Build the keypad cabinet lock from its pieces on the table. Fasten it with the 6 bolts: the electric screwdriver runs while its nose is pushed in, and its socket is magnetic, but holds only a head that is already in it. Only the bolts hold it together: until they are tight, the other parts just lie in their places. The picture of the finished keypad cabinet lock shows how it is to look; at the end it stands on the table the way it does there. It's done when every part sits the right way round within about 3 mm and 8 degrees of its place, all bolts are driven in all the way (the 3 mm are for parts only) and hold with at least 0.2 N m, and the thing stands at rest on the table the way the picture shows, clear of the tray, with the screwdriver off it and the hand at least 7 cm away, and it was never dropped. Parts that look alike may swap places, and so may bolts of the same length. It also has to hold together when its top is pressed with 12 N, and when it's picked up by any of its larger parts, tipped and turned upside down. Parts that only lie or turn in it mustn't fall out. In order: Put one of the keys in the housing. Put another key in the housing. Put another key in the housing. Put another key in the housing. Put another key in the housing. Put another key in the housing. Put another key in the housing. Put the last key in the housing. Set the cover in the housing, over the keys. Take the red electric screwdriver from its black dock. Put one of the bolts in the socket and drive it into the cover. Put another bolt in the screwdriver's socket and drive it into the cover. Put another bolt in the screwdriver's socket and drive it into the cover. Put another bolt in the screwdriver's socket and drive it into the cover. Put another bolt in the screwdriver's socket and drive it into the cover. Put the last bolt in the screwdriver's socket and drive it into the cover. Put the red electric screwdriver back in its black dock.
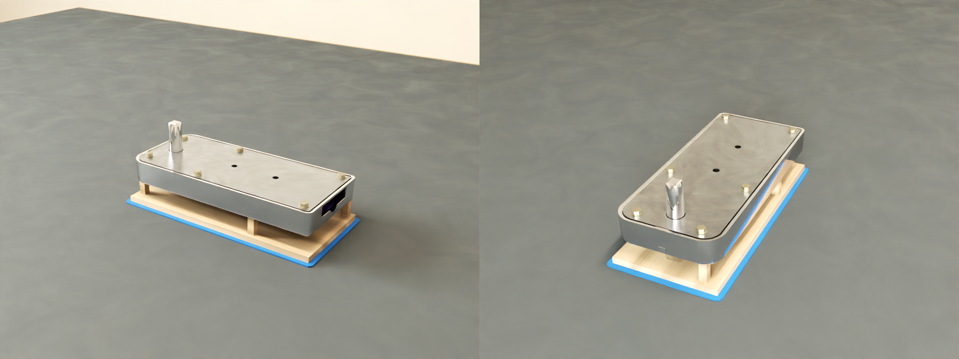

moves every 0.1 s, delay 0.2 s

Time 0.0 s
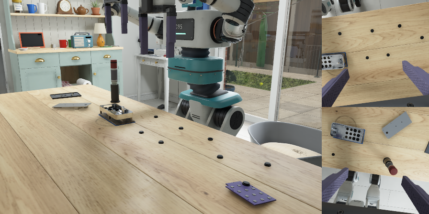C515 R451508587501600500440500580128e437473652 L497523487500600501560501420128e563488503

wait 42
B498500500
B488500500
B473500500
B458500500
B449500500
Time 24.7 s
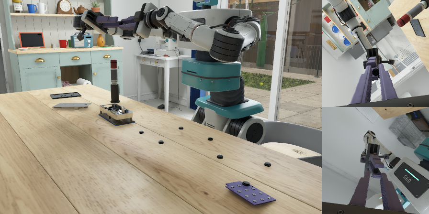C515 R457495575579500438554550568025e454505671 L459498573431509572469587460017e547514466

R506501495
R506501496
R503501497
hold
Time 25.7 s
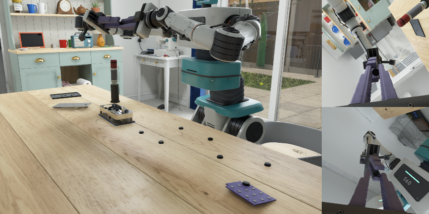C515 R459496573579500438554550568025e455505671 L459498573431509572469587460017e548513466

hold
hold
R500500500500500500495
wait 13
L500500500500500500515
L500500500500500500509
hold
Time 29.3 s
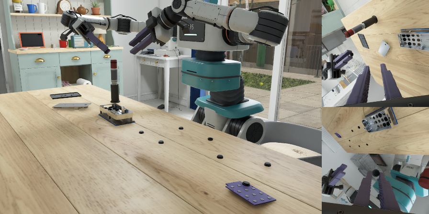C515 R442530577570557457512550586016e450498655 L474525535433559544521573435026e575502458

R505531473507496517500 L506534467491493486500
R505530473507496517500 L505534469491493486500
R506529473507496516500 L505536469491492486500
R506528473507496516500 L505536469491492487500
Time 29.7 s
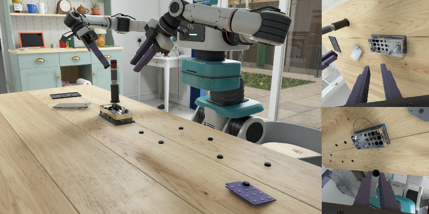C515 R444545566556577469494541591016e450496646 L477541520443577528543557430026e574502458

R506528473507496516500 L506535470491493487500e488499502
R506527472507496516500 L506536471491493487500
R506527472506496516500 L505537472490492487500
R507527473506496517500 L506539474490492486500
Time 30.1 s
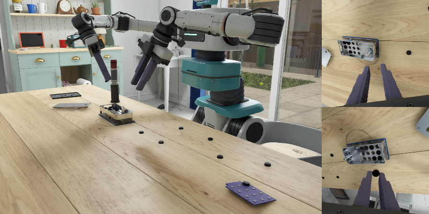C515 R447558554537591482480527594016e450494633 L479557506459590512561537429026e569503458

R507527473506496517500 L505540476491493486500
R506528475507496516500 L505539480492493488500
R504529479506496514500 L504536484492493489500
R502525488504497510500 L503528491494495492500
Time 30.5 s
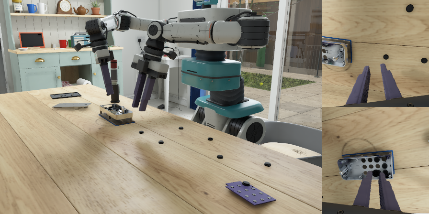C515 R450570542514599493469511594016e454493617 L482574495478597495574513434026e560506461

R500519495502498506500 L502519497496498496500
R500510499 L501510499498499498500
hold
hold
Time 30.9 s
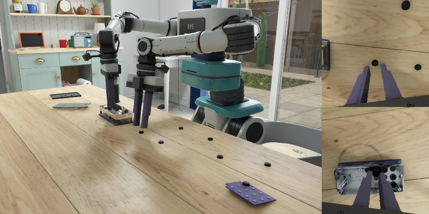C515 R451580537501600500464500593016e457496610 L483585492489599487578500438026e554509463

R500500500
hold
hold
hold
hold
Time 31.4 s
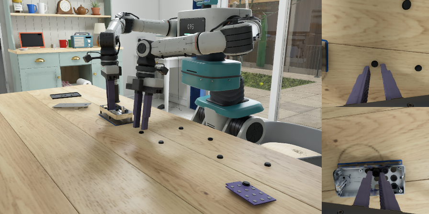C515 R451580537501600500464501593016e457496610 L483585492490599487579500438026e554509463

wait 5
R500502500 L500502500e500497500
R499505500 L500507500
R499508501 L499510501
R499508501 L499510500
R500505500 L499506500
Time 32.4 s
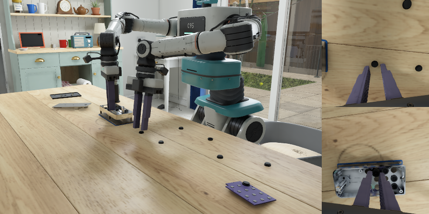C515 R450582537501600500464501593016e457496610 L483587492490599487579500438026e553509463

L500502500
hold
hold
L500501500500500500492
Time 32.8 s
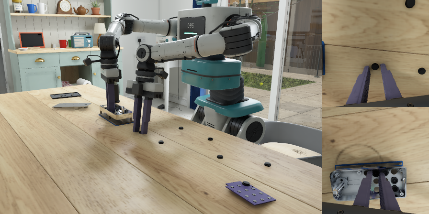C515 R450583537500600499464501593016e457497610 L483589491489599486579500438026e553510463

hold
hold
hold
hold
hold
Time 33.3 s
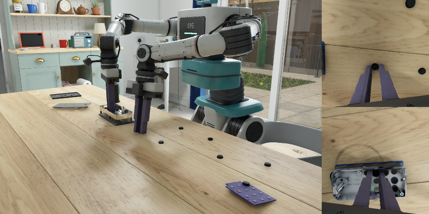C515 R450583537500600499464501593016e457497610 L483589492489598486579500438018e553510463

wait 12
R500501500500500501500
R499501500501501502514 L500501500500500500495
R499500500501501501505
hold
L500501500500500500505
